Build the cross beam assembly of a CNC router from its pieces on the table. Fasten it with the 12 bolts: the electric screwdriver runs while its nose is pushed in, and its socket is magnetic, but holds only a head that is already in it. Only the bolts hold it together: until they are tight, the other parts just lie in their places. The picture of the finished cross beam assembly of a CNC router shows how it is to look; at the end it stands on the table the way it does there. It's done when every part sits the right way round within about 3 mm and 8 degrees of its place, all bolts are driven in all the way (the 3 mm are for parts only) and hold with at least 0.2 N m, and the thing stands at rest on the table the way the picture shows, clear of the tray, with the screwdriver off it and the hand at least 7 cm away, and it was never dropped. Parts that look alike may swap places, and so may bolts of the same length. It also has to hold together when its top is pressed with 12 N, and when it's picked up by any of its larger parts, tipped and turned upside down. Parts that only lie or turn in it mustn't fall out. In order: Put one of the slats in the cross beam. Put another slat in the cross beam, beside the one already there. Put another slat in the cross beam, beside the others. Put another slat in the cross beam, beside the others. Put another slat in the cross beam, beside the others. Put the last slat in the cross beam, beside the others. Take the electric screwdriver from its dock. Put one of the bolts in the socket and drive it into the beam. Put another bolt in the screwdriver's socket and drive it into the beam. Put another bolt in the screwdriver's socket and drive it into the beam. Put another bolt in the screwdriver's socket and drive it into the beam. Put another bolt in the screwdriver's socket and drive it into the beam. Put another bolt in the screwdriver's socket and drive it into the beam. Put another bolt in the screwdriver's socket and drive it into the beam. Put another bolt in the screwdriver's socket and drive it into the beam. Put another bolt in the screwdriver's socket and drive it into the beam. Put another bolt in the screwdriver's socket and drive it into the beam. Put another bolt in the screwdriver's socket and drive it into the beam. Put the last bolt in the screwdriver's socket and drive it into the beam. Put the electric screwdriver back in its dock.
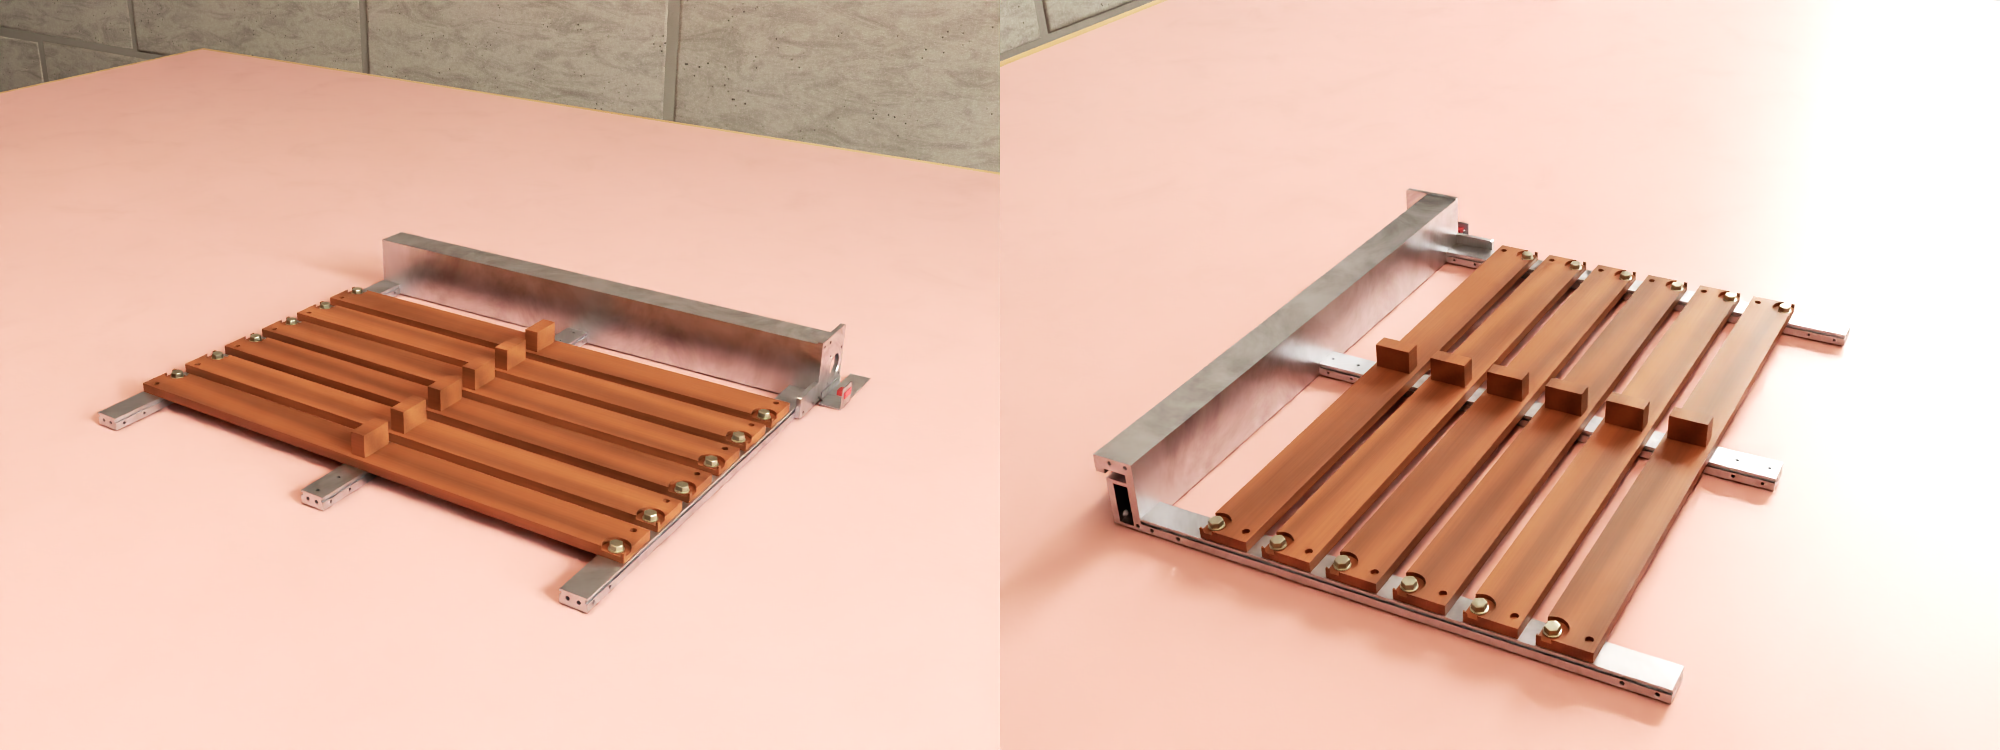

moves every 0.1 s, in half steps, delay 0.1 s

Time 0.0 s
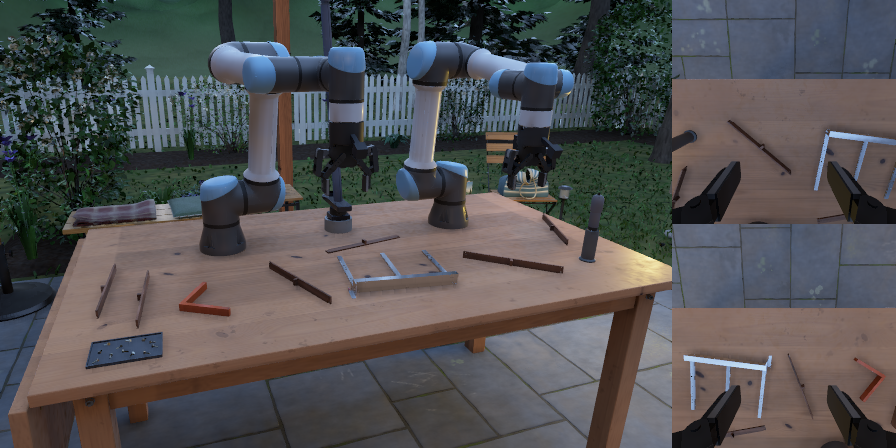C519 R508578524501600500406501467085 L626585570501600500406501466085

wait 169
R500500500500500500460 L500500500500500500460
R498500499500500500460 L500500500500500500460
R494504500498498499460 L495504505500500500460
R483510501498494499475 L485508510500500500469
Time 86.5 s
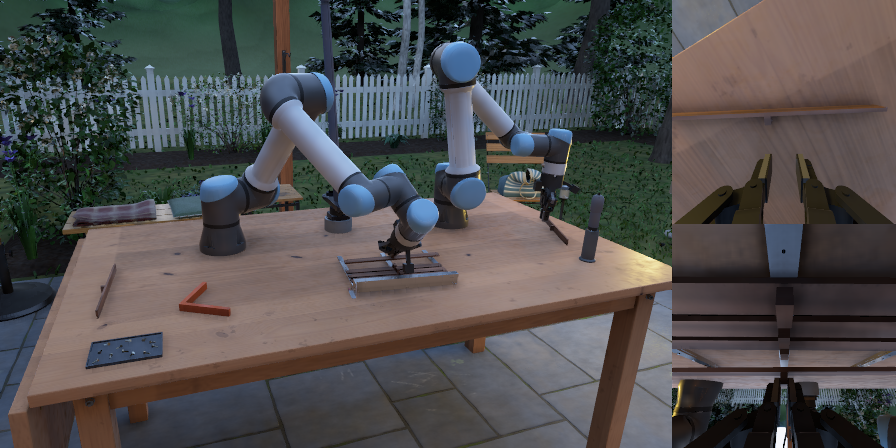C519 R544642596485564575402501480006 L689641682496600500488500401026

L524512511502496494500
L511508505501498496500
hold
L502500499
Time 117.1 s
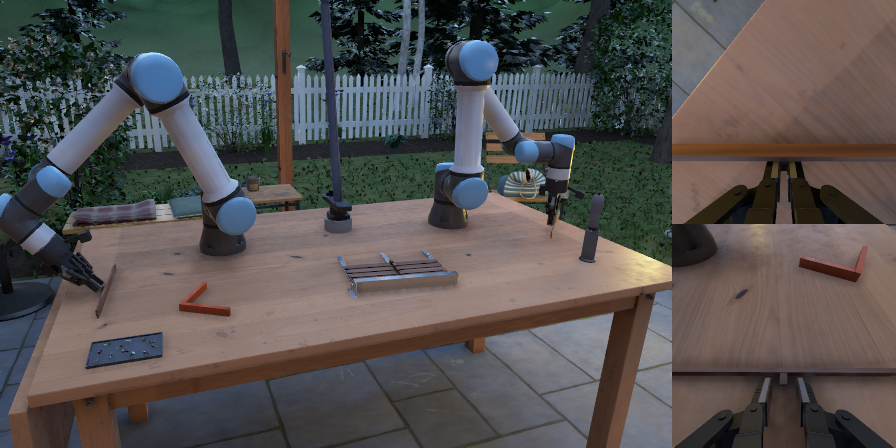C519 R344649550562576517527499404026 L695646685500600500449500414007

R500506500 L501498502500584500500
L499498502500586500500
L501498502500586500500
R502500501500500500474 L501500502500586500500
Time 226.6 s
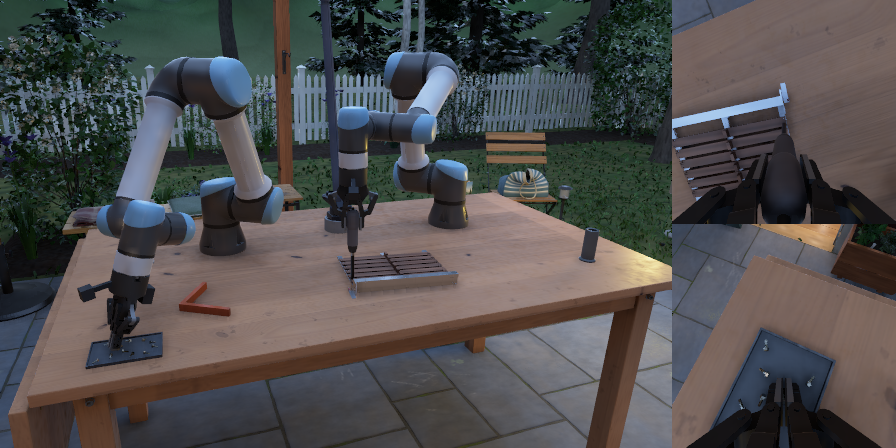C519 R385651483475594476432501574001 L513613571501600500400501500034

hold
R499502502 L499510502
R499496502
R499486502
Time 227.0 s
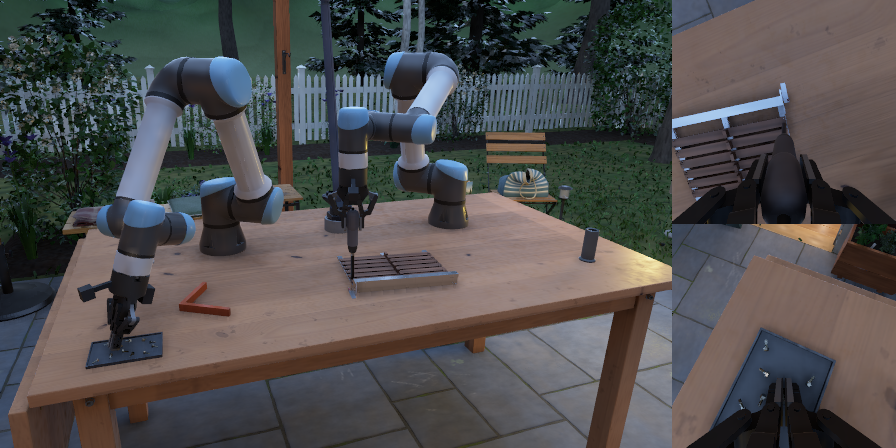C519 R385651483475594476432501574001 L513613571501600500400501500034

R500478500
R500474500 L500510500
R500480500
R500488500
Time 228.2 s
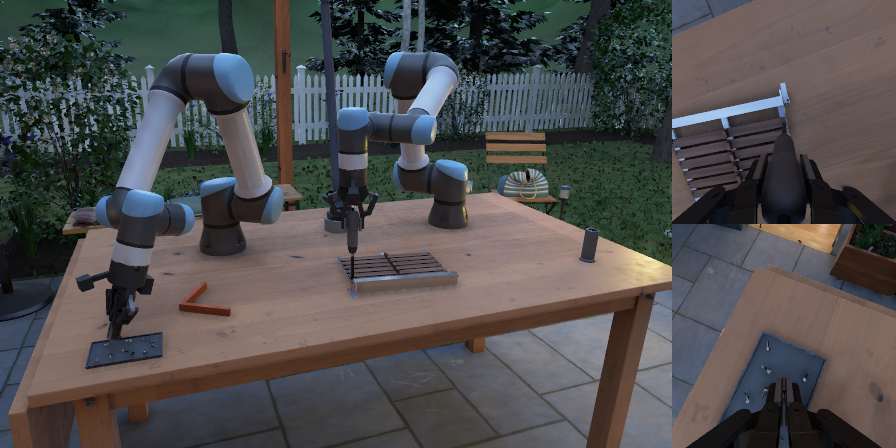C519 R385645483475594476432501574001 L513613571501600499400501500034

hold
hold
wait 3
L500504500
L500498500
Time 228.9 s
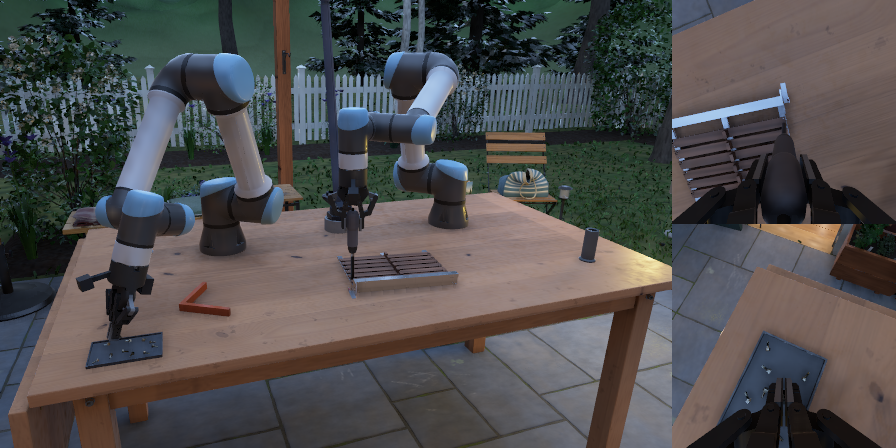C519 R385645483475594476432501574001 L513613571501600499400501500034

R500498500501498498500 L502494501
R504494501 L508498502499500504500
R515490506504498495500 L515500500499500510500
R529488517509494490500 L521502500500500515500
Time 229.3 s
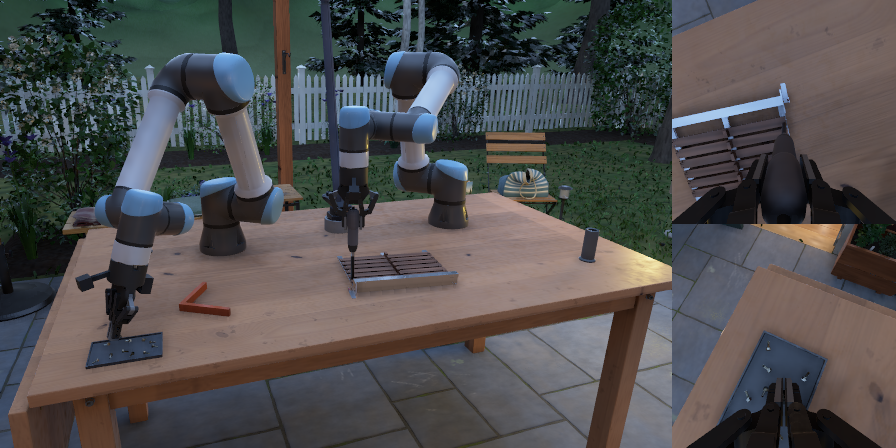C519 R386645483476594476432501573001 L514612571500600499400500500034

R545490525516490486500 L523502498501500517500
R563494535522486481500 L527504499501500519500
R578498541525484478500 L531506501500500521500
R587500546528484475500 L531506501500500523500
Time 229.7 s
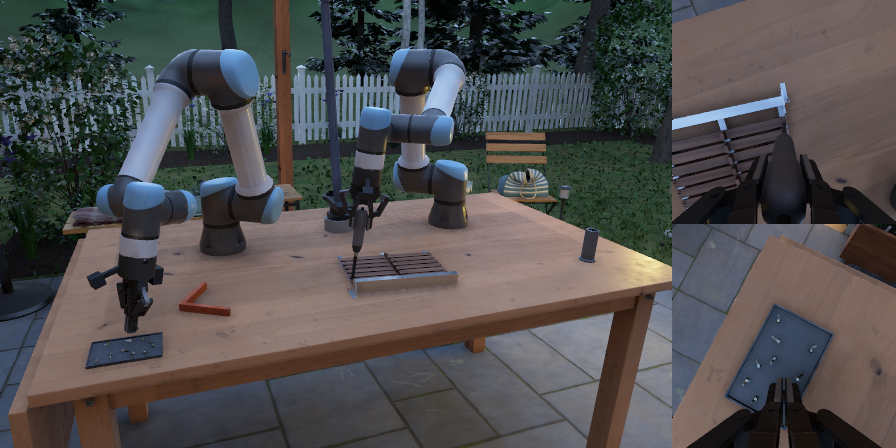C519 R395643488487598485427500568001 L519613571487599500401487500034

R592502549531484473500 L527508499500500521500
R593502552532482474500 L523506500501500517500
R595502552534482476500 L518506501500500515500
R595506554533482478500 L513502499501500511500
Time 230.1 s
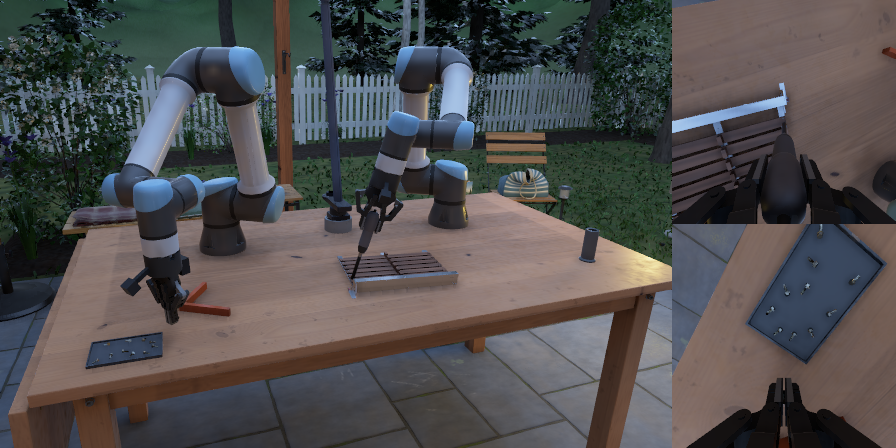C519 R414643499505600506419501558001 L526614571471596499404471500034

R593506554535482479500 L507498498500500506500
R591504551535482479500 L502492499
R595504552537482479500
R597504553537482481500 L501492498499500502500
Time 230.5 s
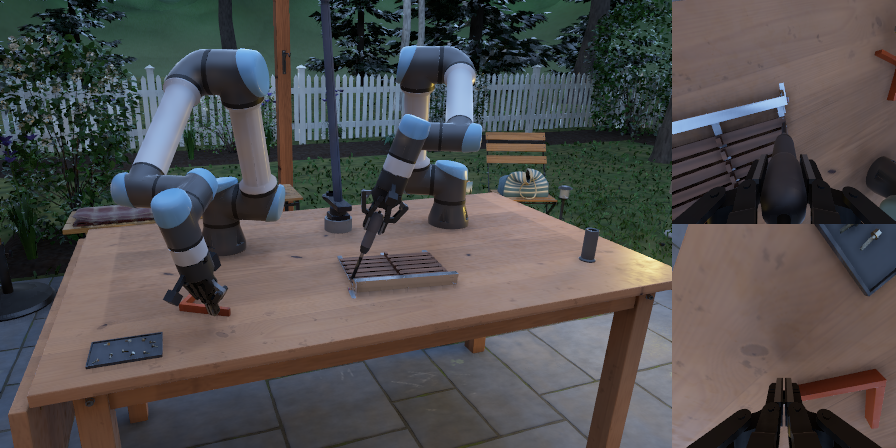C519 R435644510517594531412500547001 L527614571467594499406467500034

R597504555538482484500
R597502553538484484500 L502496501
R597502553538484484500
R595504552539482486500
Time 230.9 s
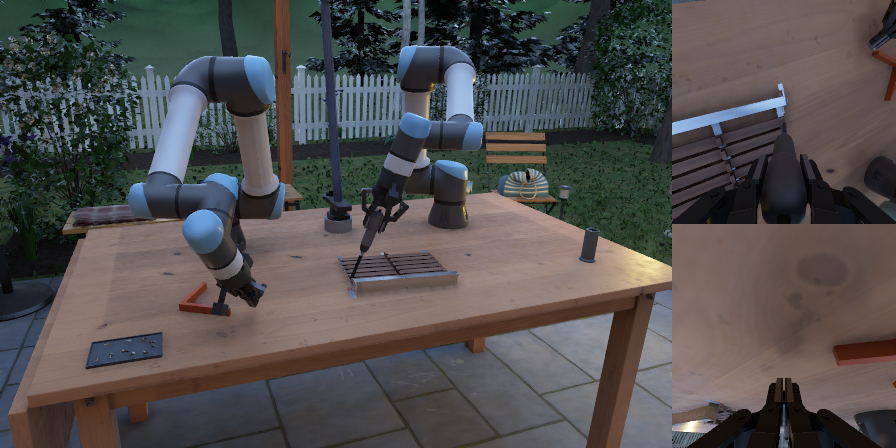C519 R455644522521580557406500535001 L527613571466594499406466500034

R590504551539482488500
R578504547534486491500
R563504541527490493500
R546504530520492495500
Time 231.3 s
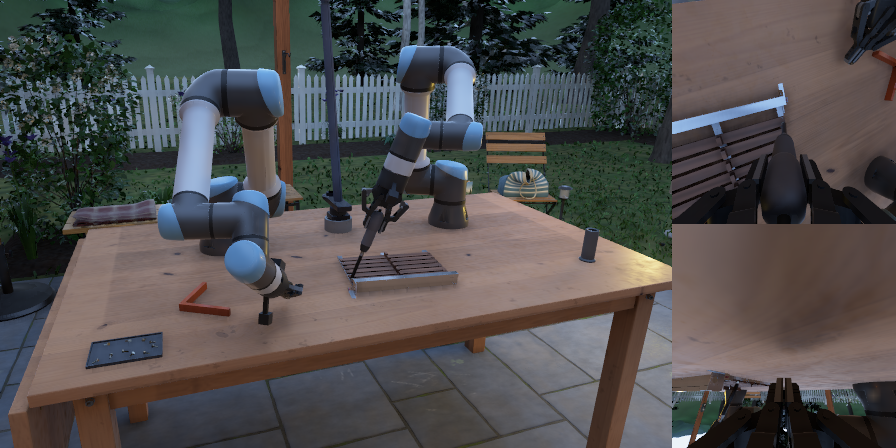C519 R474645532519560577403500523001 L528613571466594499406466500034

R529502517513494498500
R515500506507498498500
R505500504
hold
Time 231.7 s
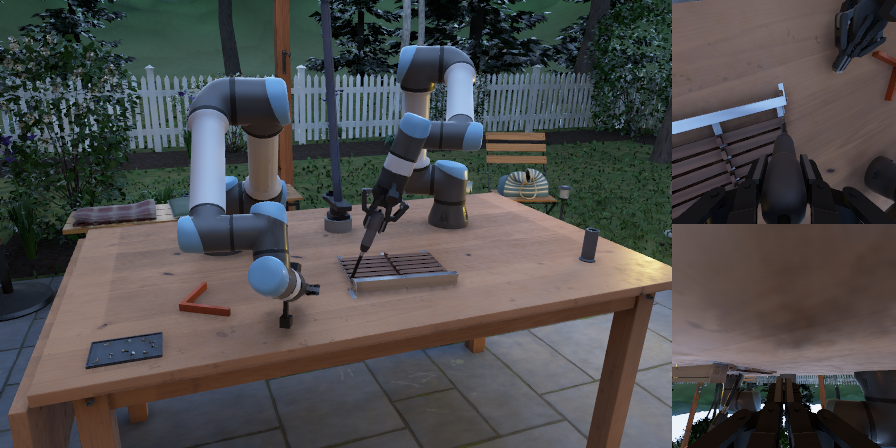C519 R481645537516552584402500519001 L528613571466594499406466500034

R500500500
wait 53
L500496500
L500492500
L498486499
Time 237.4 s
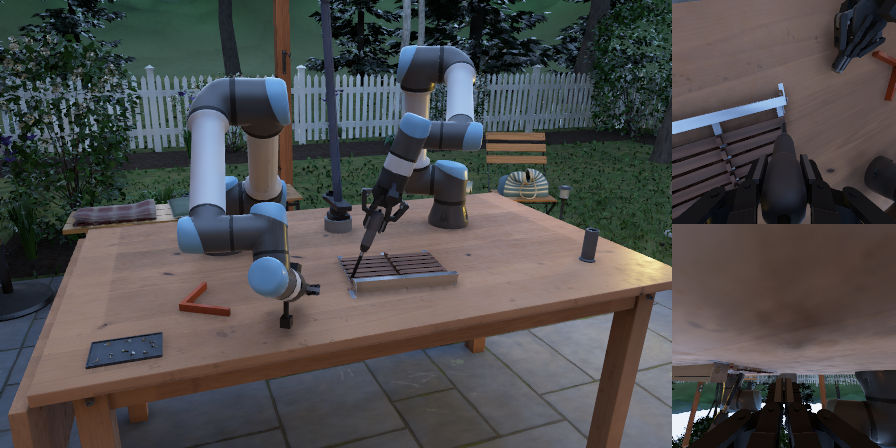C519 R481645537516551584402501519001 L528613571466594499406466500034

L489480495501498498500
L481474488501498496500
L465468477500496492500
L449466469499492489500
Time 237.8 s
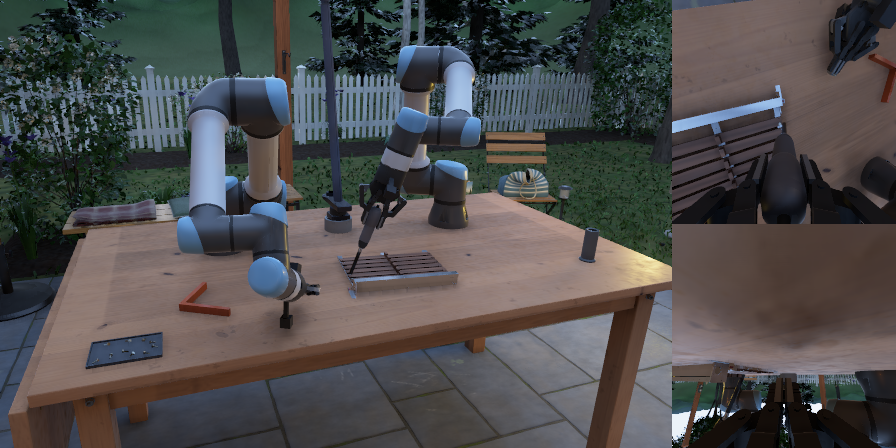C519 R481645537516551584402500519001 L525609570467595499405467499034

L433468458500490485500
L426472454501490484500
L423474451501490482500
L421474450501490482500
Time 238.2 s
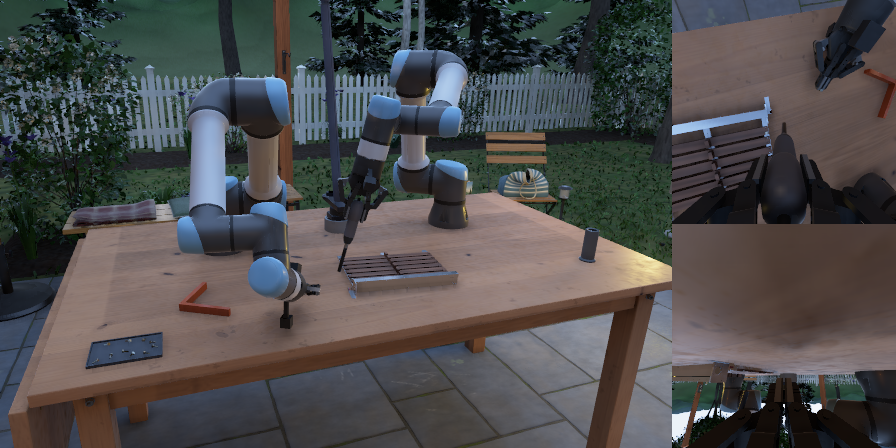C519 R481645537516551584402500519001 L512603561478597498403478492034

L419478448501490484500
L420480446501490484500
L426486446502490484500
L433492452502490486500
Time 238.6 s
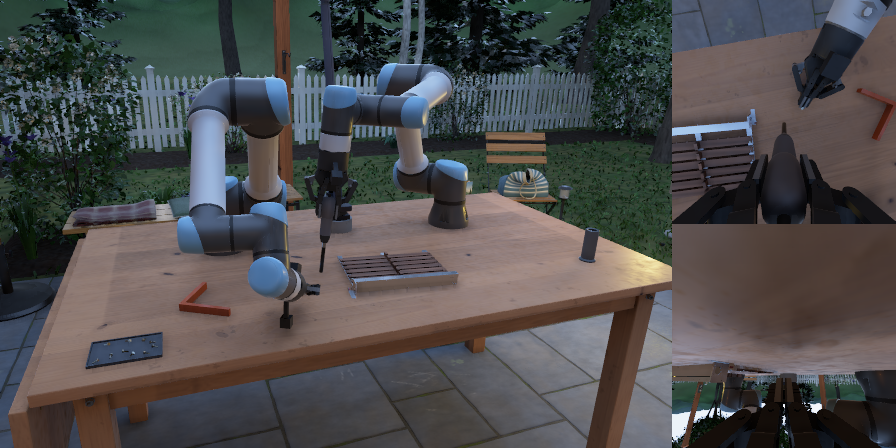C519 R481645537516551584402500519001 L495598550492600498402492485034

L450502463501492490500
L466510474500496494500
L482512484501498496500
L492510491
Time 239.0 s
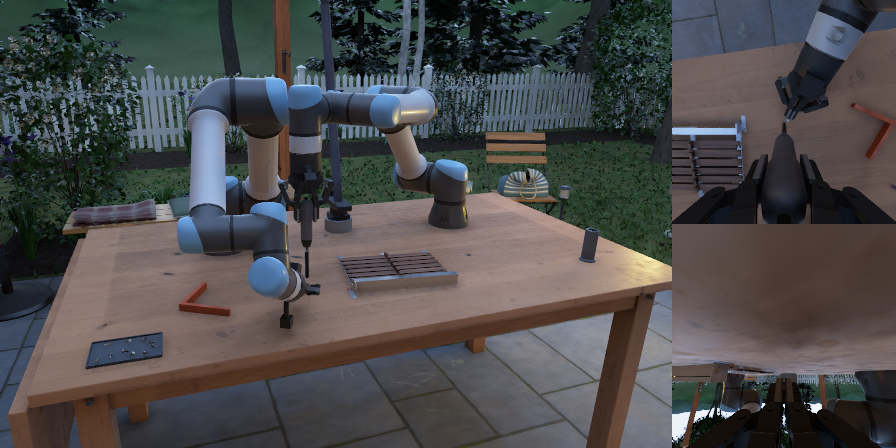C519 R481645537516551584402500519001 L484598542501600499402501479034

L497506495
hold
hold
L500498500
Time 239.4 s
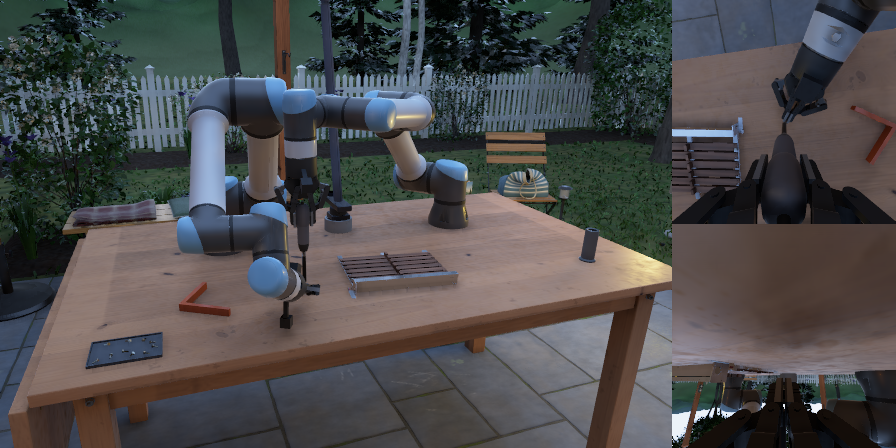C519 R481645537517551584402501519001 L482600540502600500402502479034

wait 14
L500500500
L501502498
L501504498
L500504500
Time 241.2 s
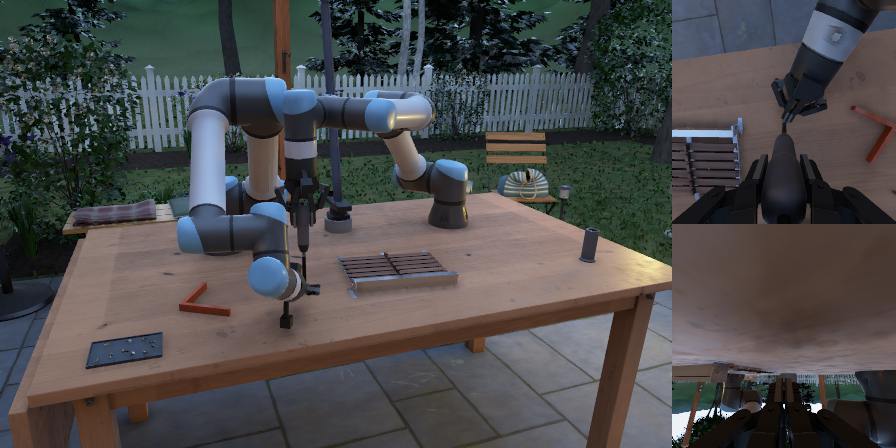C519 R481645537516551584402501519001 L482600540502600500402501479034

L500502500
L500500500
hold
L500502500
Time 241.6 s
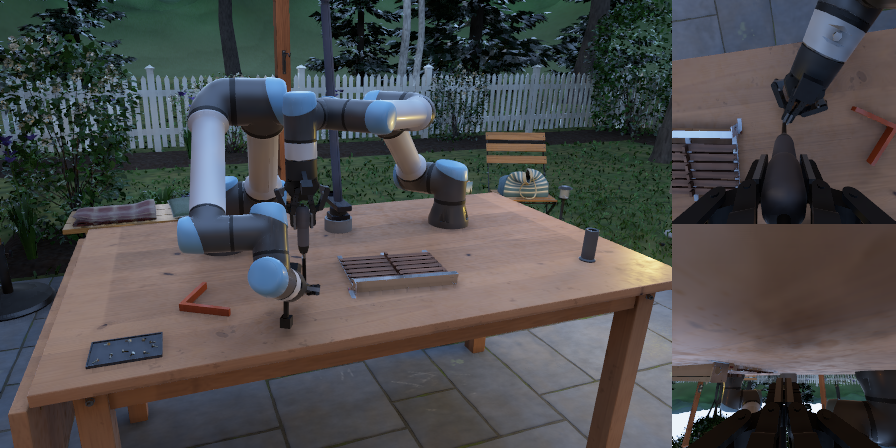C519 R481645537516551584402501519001 L482601540501600500402501479034

hold
L500502500
hold
L500498500
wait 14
L498500501
L493500502
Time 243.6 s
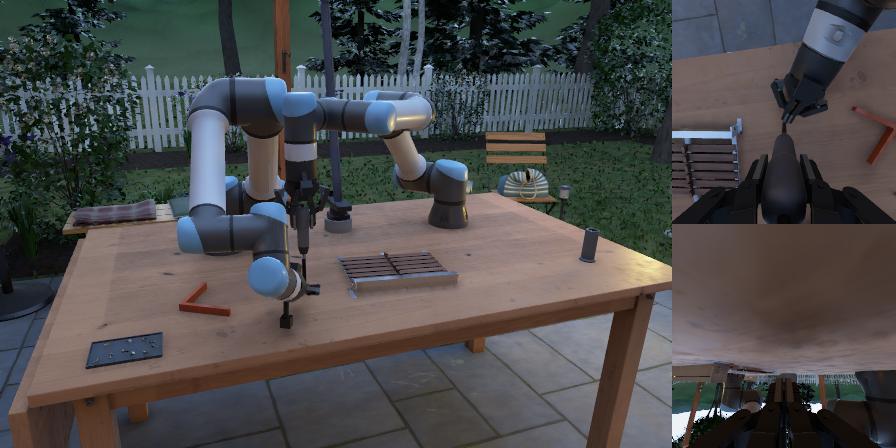C519 R481645537516551584402501519001 L482602540501600500402501479034

hold
L499502498
hold
L504498499
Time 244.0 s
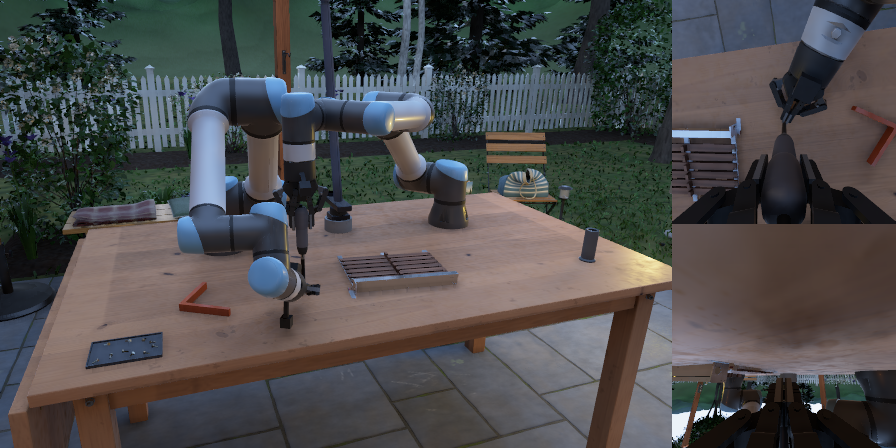C519 R481645537516551584402501519001 L482602540502600500402502479034

L503498503498500501500
L501498504
L497498503
L496496501501500498500
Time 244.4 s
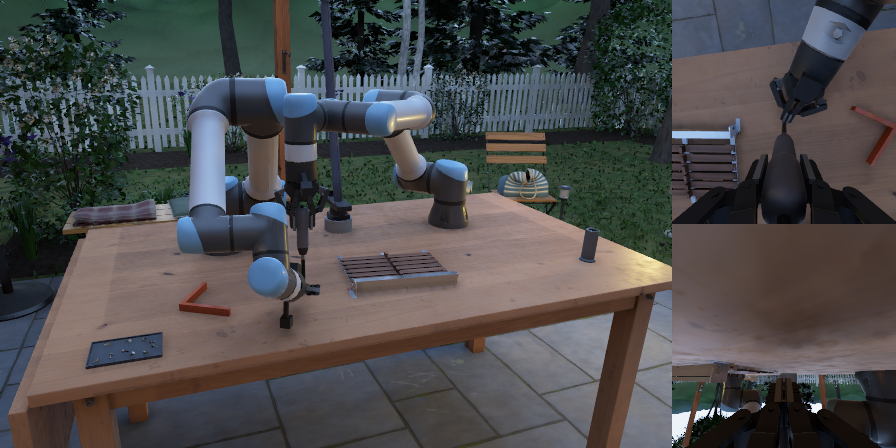C519 R481645537517551584402501519001 L482602540501600499402501479034

hold
L499498498
L501498498499484502500
L502496499499468502500
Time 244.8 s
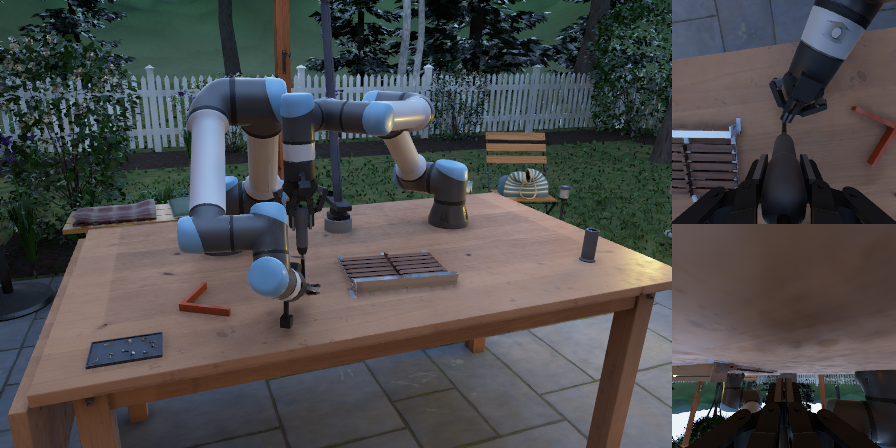C519 R481645537516551584402501519001 L481602540502600499402502479034

L502496501500488500500
L500496500500522500500
L500498500500540500500
L502496501500544500500
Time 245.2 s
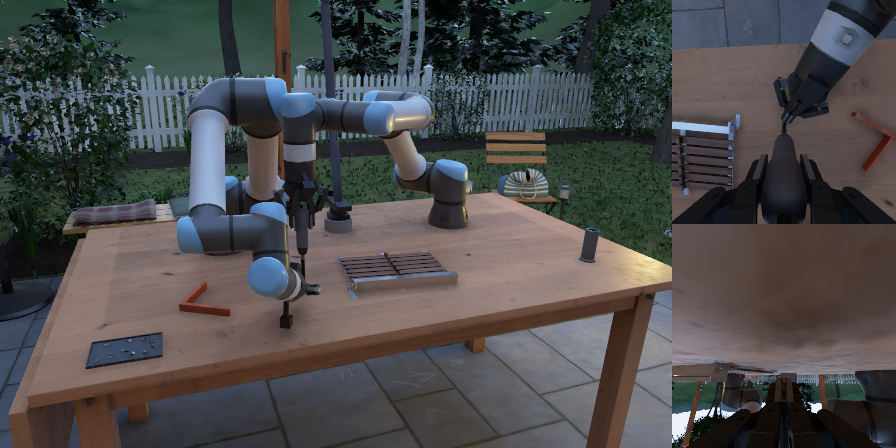C519 R481645537517551584402501519001 L482602540502600499403501474034

L502498499500520500500
L501498498500488500500
L501498498500474500500
L500500500498476499500
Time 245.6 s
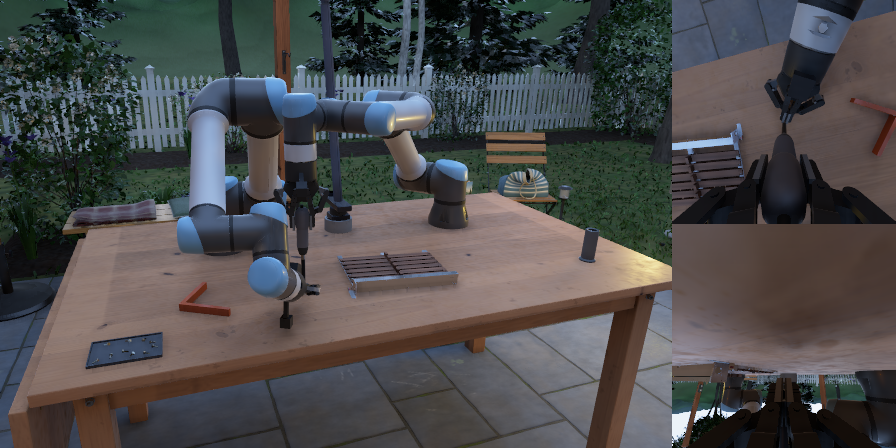C519 R481645537517551584402501519001 L482602540501600500401501487034

R500500500
L500500500498500499500
L501498498500504500500
hold
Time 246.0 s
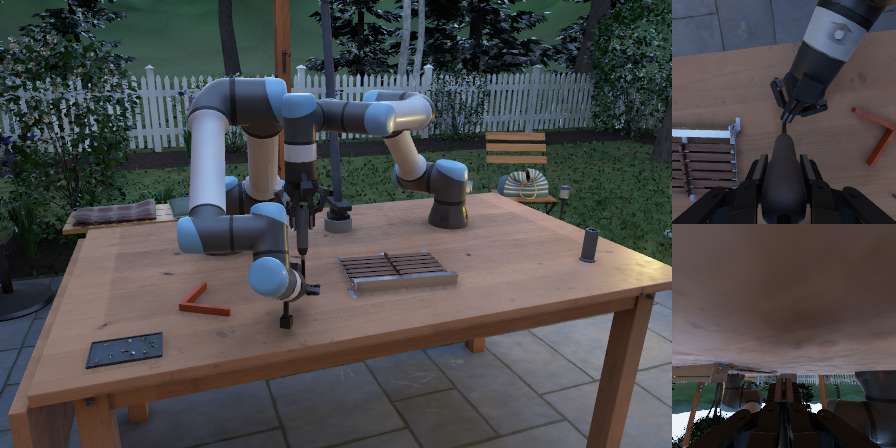C519 R481645537517552584402501519001 L482602540501600499403501478034

hold
hold
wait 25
R500500500500500500514
R500500500500500500505
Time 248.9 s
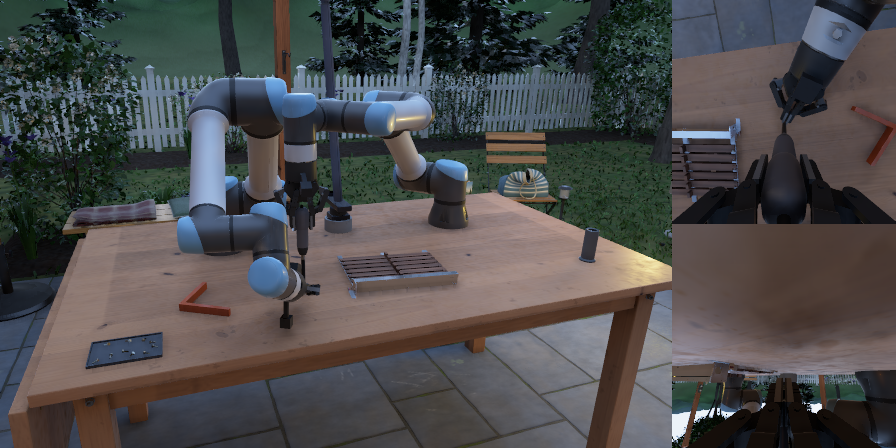C519 R481645537517552584402501519001 L482602540501600500402501479034

hold
hold
hold
hold
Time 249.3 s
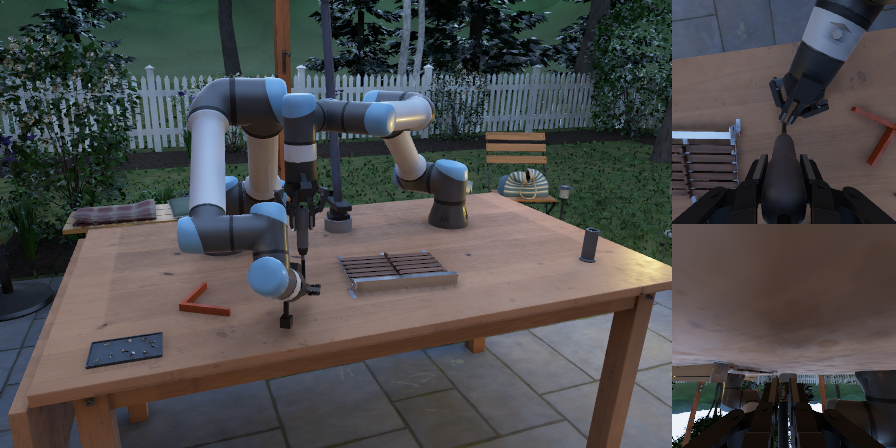C519 R481645537517551584402501519011 L482602540501600499402501479034

hold
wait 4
L499492502
L501486502
R497500495 L505480510500502500500
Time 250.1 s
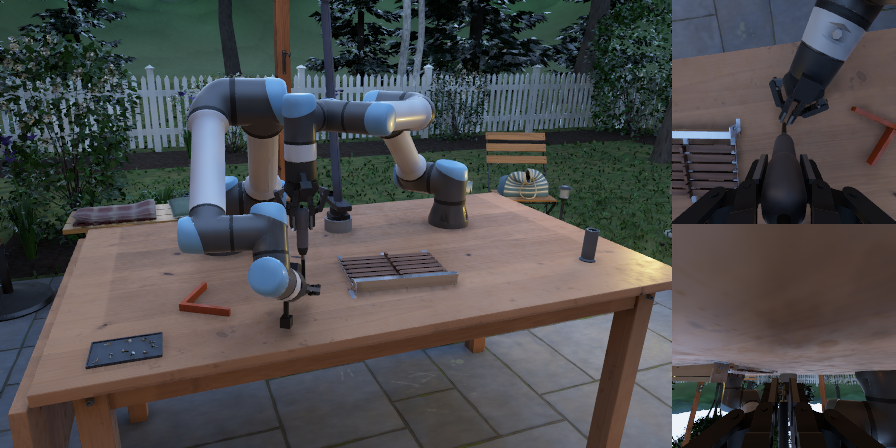C519 R481645537517551584402501519011 L482602540501600499402501479034

R496500486 L515478519
R486500475496498501500 L527480535500506500500
R474498466491498502500 L542488549500508500500
R459496455485496502500 L554498565500510500500
